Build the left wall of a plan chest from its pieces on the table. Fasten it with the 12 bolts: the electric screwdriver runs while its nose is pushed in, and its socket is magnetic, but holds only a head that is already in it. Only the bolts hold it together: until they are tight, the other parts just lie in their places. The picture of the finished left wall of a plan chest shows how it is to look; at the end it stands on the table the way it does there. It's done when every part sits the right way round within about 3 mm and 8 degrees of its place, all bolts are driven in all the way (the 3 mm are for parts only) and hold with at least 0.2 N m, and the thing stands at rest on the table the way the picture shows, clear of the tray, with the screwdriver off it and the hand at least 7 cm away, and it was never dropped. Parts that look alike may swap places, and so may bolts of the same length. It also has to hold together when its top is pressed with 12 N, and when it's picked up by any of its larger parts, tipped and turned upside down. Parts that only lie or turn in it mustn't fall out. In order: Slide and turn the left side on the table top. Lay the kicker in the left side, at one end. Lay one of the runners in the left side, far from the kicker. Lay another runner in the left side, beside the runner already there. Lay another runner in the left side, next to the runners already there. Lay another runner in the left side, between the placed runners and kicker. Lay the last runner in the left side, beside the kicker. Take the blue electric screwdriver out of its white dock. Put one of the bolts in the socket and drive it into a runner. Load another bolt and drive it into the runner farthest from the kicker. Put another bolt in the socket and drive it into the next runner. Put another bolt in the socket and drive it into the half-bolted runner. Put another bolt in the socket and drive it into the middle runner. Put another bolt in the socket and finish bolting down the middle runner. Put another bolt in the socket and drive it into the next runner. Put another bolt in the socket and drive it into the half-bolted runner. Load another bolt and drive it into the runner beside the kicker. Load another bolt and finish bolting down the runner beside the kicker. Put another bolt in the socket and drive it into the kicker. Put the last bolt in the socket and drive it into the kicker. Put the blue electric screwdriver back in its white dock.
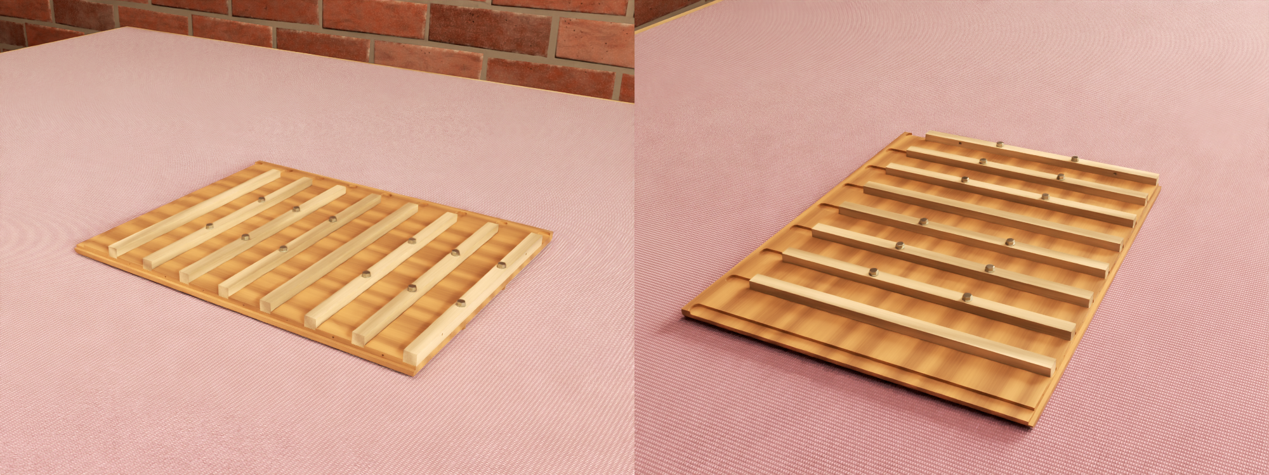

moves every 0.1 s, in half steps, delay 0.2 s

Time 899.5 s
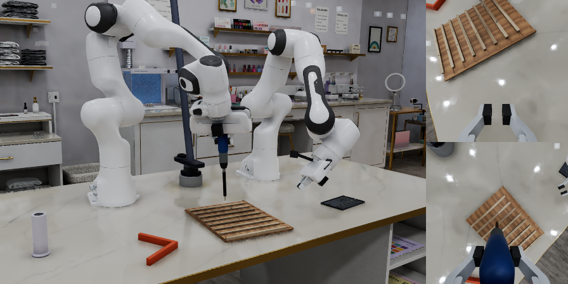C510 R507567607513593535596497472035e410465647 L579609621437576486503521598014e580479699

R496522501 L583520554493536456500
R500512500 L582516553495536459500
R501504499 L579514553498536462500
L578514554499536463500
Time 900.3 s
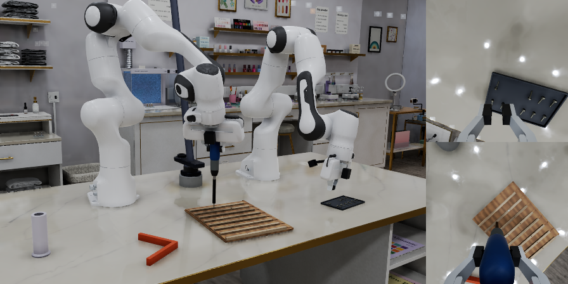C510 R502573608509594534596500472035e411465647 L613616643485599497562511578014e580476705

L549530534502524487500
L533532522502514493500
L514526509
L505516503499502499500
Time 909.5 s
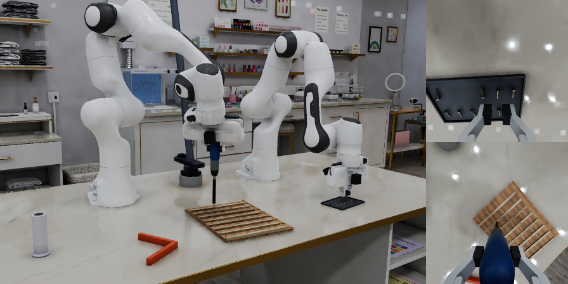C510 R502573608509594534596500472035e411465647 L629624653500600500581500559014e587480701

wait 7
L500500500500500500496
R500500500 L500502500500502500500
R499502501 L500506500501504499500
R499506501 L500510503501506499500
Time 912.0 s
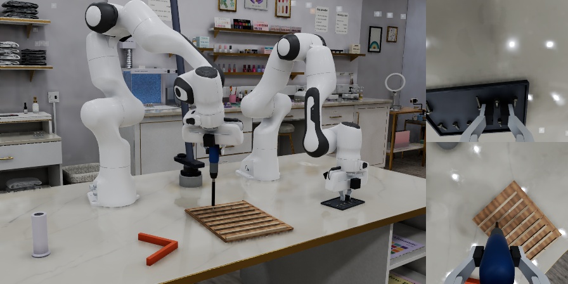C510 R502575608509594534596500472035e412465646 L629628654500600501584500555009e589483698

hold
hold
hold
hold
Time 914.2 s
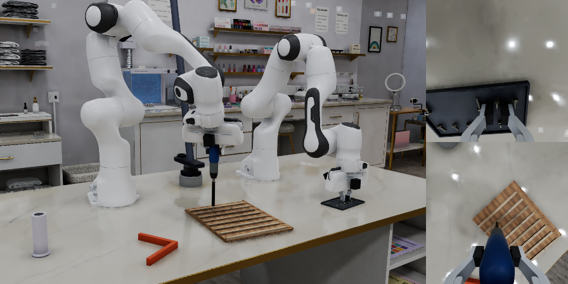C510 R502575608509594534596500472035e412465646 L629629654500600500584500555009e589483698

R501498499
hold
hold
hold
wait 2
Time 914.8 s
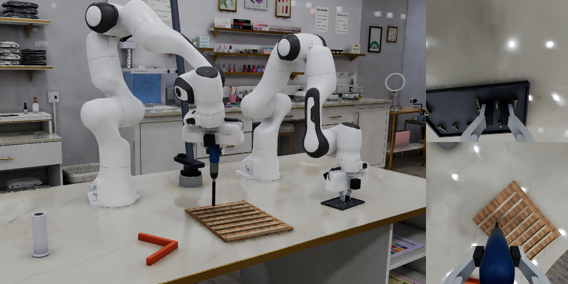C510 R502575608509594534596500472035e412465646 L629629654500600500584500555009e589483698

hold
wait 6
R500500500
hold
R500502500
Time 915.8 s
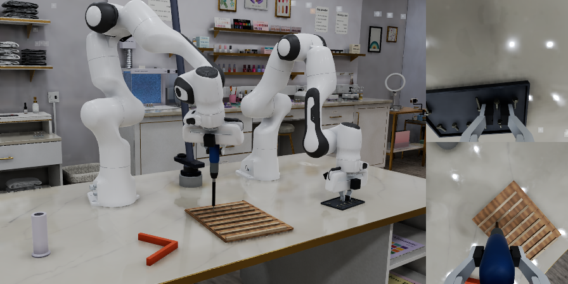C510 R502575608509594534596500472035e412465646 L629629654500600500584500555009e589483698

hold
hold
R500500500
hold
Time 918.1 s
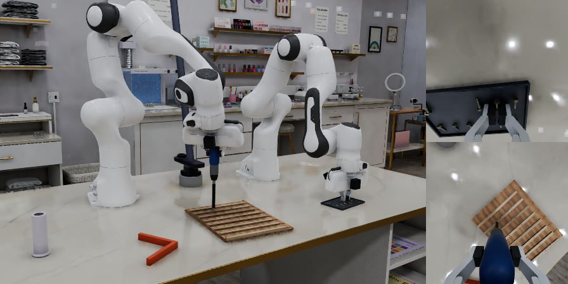C510 R502577608509594534596500472035e413465645 L629629654500600500584500555003e589483698

R500510500
R500510500
R500508500
R497508500 L500502500500500500505
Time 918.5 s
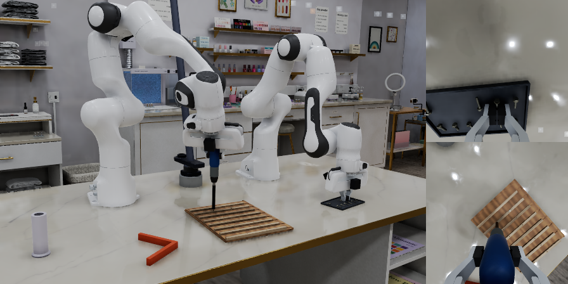C510 R502579608509594534596501472035e414465644 L629629654500600500584500555002e589483698

hold
R499508501
hold
hold
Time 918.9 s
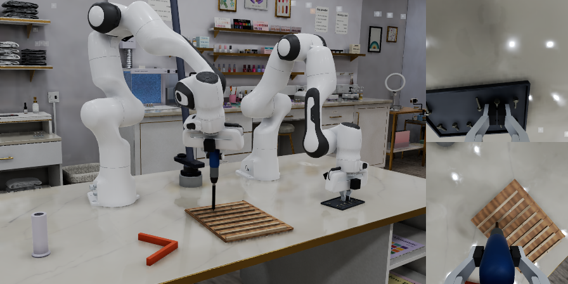C510 R502579608509593535596501472035e414465644 L629629654500600500584500555002e589483698

hold
hold
R499508501
hold
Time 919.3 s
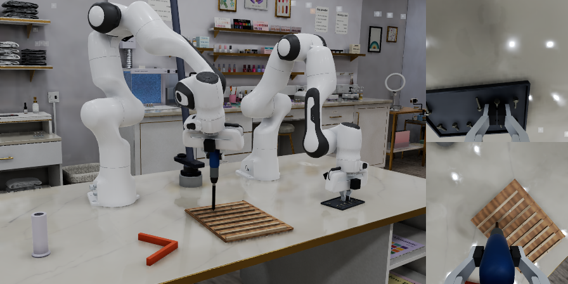C510 R502579608509593534596501472035e415465644 L629629654500600500584500555002e589483698

hold
hold
R500504500
R499502501
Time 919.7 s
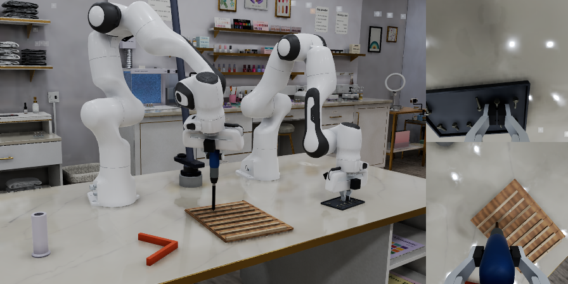C510 R502580608509593534596501472035e415465644 L629629654500600500584500555002e589483698

R499502501
hold
hold
hold
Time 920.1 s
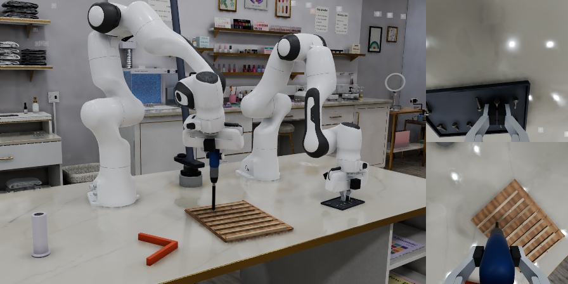C510 R502579608509594534596501472035e414465644 L629629654500600500584500555002e589483698

hold
hold
hold
hold
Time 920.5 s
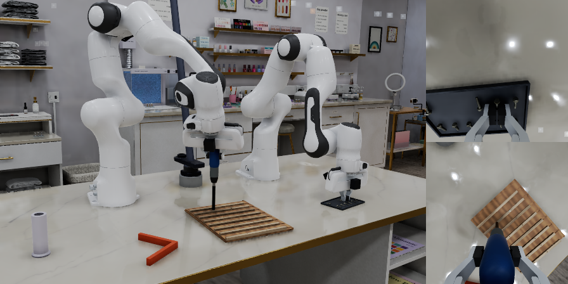C510 R502579608509594534596501472035e414465644 L629629654500600500584500555002e589483698

hold
hold
hold
hold
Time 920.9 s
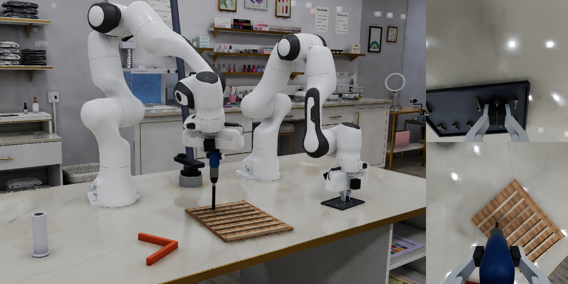C510 R502579608509594534596501472035e414465644 L629629654500600500584500555002e589483698

hold
L500500500
L500494500
L500486500
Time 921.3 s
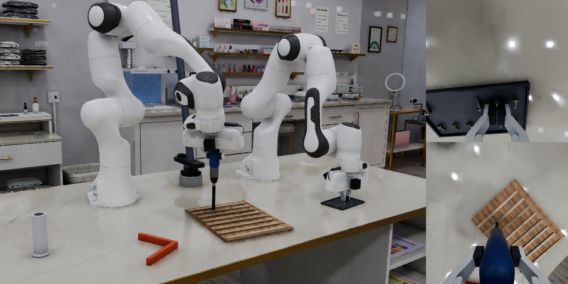C510 R502579608509594534596501472035e414465644 L629629654500600500584500555002e589483698

L491472492501498501500
L478464482
L458460462503494503500
L439464447504490507500
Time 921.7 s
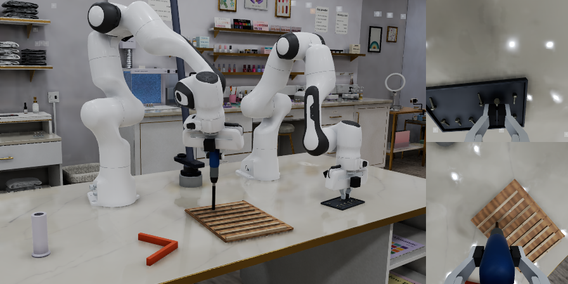C510 R502579608509594534596501472035e414465644 L629627654500600500583500555002e588482700

L424468433505488509500
L419474430507490510500
L417482432508490512500e467502484
L420486435506488513500
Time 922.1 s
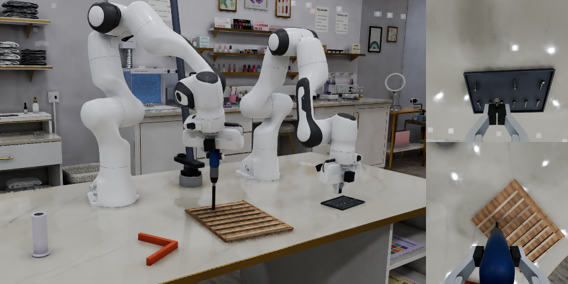C510 R502579608509594534596501472035e414465644 L617619643495600503579502561002e580478701

L420492435508488515500
L423494435509488513500
L420498435511490515500
L420500435509490516500
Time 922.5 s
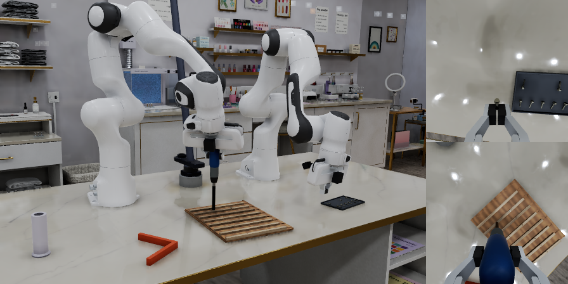C510 R502579608509594534596501472035e414465644 L600615629486599507573505568002e574479697

L420502435510488518500
L420502435512488516500
L420500435513488518500
L419500433512490519500
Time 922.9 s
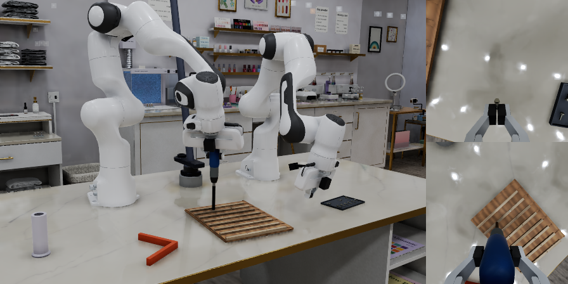C510 R502579608509594534596501472035e414465644 L583615616475596514567507574002e572484690

L420500435512490519500
L419502436513488518500
L420500435515488519500
L420498432516490521500
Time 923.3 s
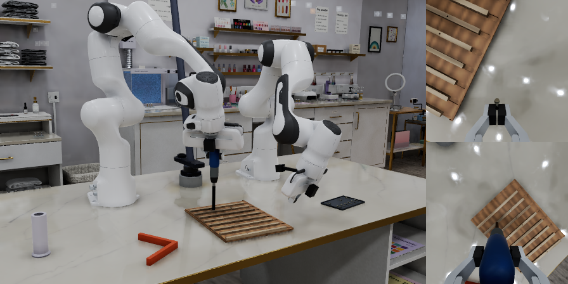C510 R502579608509594534596501472035e414465644 L566615602462590520560507580002e571492682

L419498433516490521500
L417498437516490521500
L420498440517490519500
L424500442516490518500
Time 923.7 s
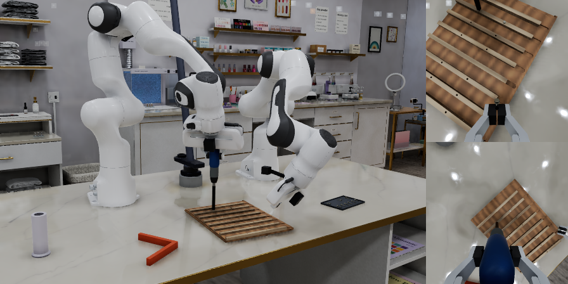C510 R502579608509594534596501472035e414465644 L549615588449582528553504585002e570504673

L431508459512492516500
L443516478508494512500
L458522498
L468524507
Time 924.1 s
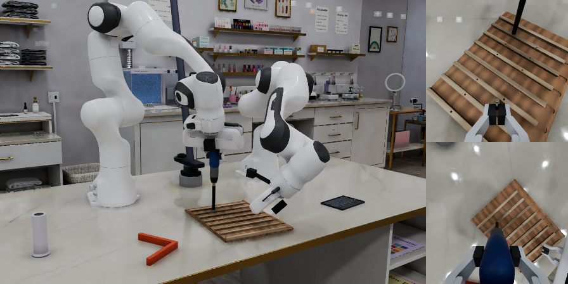C510 R502579608509594534596501472035e414465644 L532615578438571533547500588002e567519665

L482524510
L493522507
L497516503
L499512499
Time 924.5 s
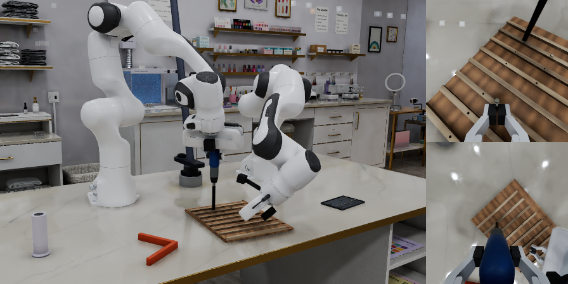C510 R502579608509594534596501472035e414465644 L525620578436569533546499589002e566523664

L499510499
L501508499
L500506500
hold
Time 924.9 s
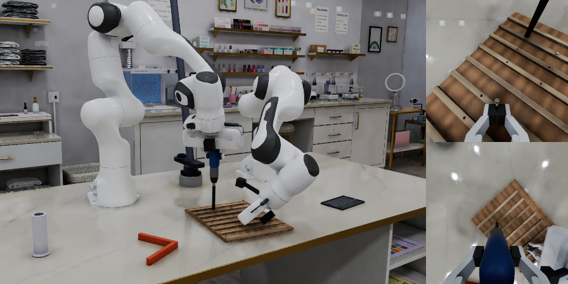C510 R502579608509594534596501472035e414465644 L525623578436569533546499589002e565524663

L500502500
L500502500
hold
L501502501
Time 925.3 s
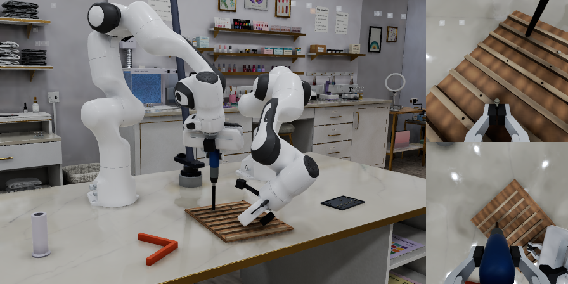C510 R502579608509594534596501472035e414465644 L525623578436569533546500589002e565525663

L501502501
L500504500
L500506500
L499508501
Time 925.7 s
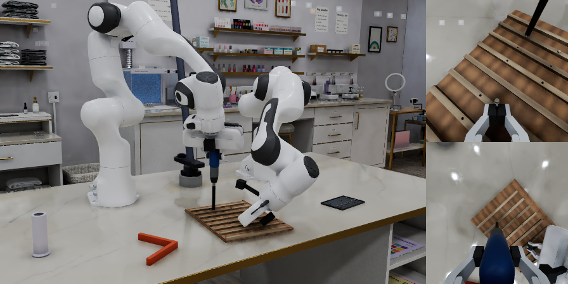C510 R502579608509594534596501472035e414465644 L525624578436569533546500589002e565525663

L499510501
hold
L499512501
hold
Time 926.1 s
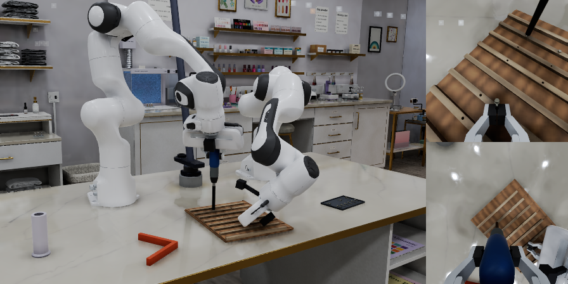C510 R502579608509594534596501472035e414465644 L525624578436569533546500589002e565525663

hold
hold
hold
hold
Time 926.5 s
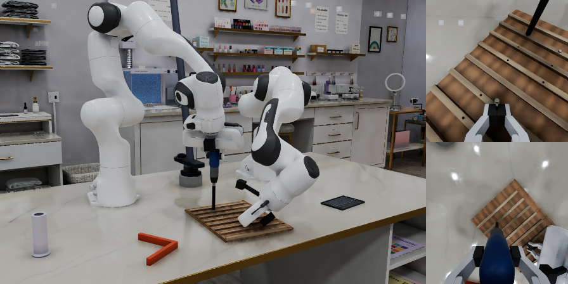C510 R502579608509594534596501472035e414465644 L525624578436569533546500589002e565525663

hold
hold
hold
hold
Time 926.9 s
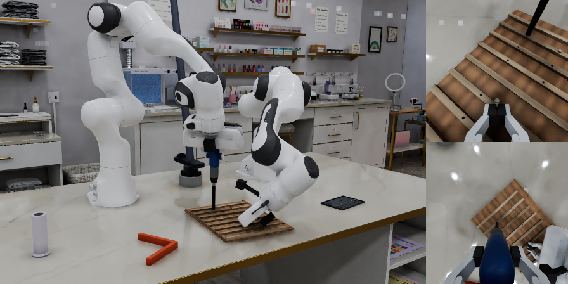C510 R502579608509594534596501472035e414465644 L525624578436569533546500589002e565525663

hold
hold
R500506500
R500508500
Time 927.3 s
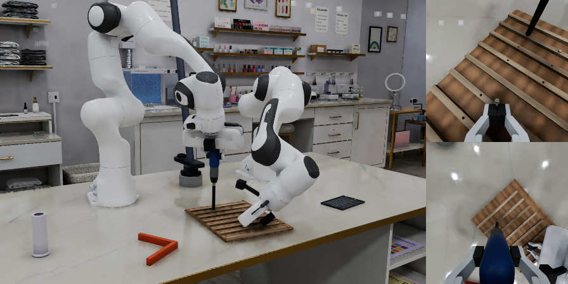C510 R502579608509594534596501472035e414465644 L525624578436569533546500589002e565525663

R500510500
R499510501
R497510500
hold
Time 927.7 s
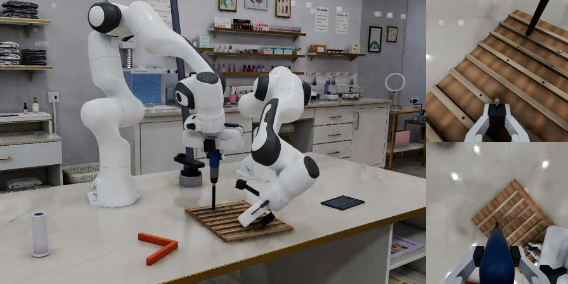C510 R502580608509594534596501472035e415465644 L525624578436569533546500589002e565525663

R499510501
R499510501
hold
hold
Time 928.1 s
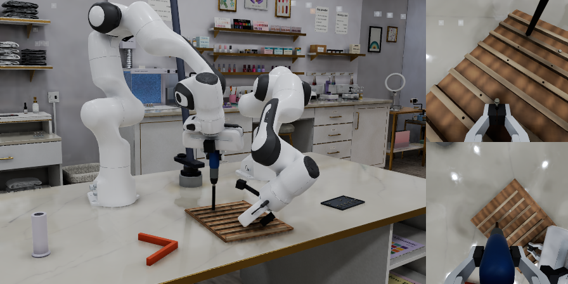C510 R502580608509593534596501472035e415465644 L525624578436569533546500589002e565525663

hold
hold
hold
hold
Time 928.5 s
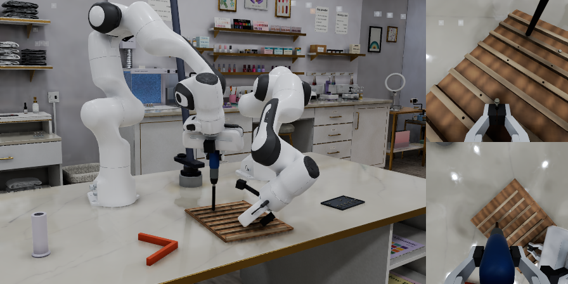C510 R502580608509593534596501472035e415465644 L525624578436569533546500589002e565525663

R500510500
hold
hold
hold
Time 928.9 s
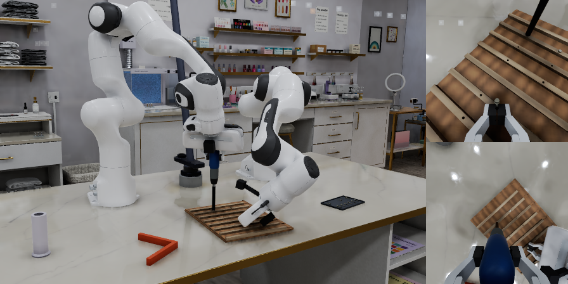C510 R502580608509593534596501472035e415465644 L525624578436569533546500589002e565525663

hold
R500508503
hold
R499508501
